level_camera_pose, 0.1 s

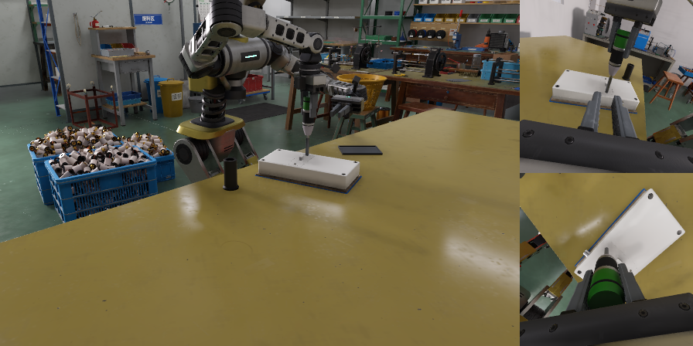R 154 296 1301, 2 100 0, 46 -1 -89, 36. L 269 333 1443, -54 17 -83, -84 0 55, 18. Base. Camera 490, 0 36 93, 100 0 0
R539574575502600500546499411036 L567583611446517417416500555018 B500500500

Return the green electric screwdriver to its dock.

R539575575502600500546500411027
